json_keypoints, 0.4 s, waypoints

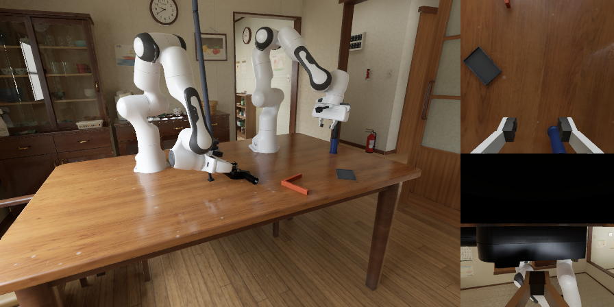R 336 -37 825, -18 94 -29, -98 -19 0, 0. L 384 522 958, 4 -29 -96, -99 -13 0, 50. Camera 1354 -440 1218, -88 37 -30, 39 92 -3
{"right": {"points": [358.2, -149.2, 859.7, 346.3, -34.6, 824.7, 326.6, -38.4, 824.7]}, "left": {"points": [379.2, 557.0, 1073.1, 349.1, 517.5, 958.4, 418.3, 526.8, 958.3]}}

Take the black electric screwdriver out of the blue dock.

{"right": {"points": [358.3, -149.3, 859.7, 346.3, -34.7, 824.6, 326.7, -38.5, 824.6]}, "left": {"points": [303.6, 666.9, 1119.7, 269.3, 658.3, 999.8, 338.1, 670.1, 999.6]}}
